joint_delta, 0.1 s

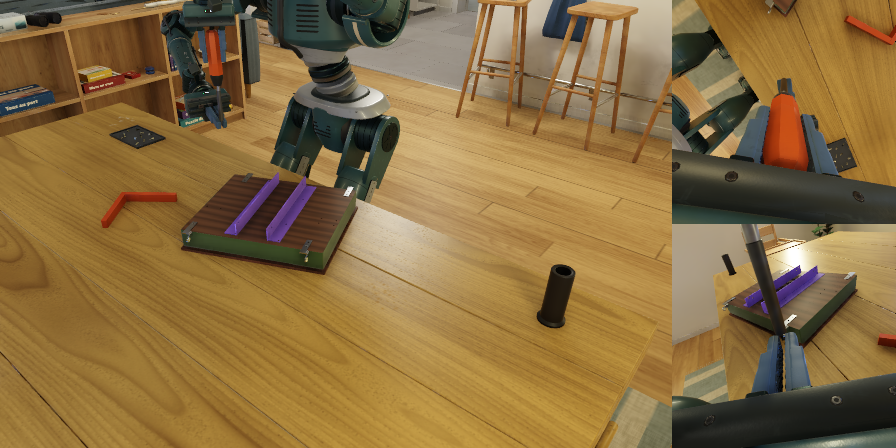R joints 21 64 -65 128 -51 7 -87, 327 -60 133, 34 91 -24, 94 -35 0, 5. L joints 115 8 -94 103 -66 84 -38, 332 -49 302, -1 0 -100, 75 -66 0, 30. Torso joints 389. Base. Camera 1159 1033 661, -65 -55 -52, -65 76 0

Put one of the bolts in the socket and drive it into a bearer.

R499500500500500500500503 L503499504498504504500471 B500500500
